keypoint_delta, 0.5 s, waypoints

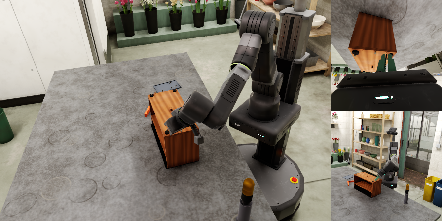R -23 659 781, -34 80 49, -83 -1 -56, 6. Base. Camera 867, -5 59 81, 100 8 0

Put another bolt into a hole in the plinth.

R500507500496500496505500503 B500500500
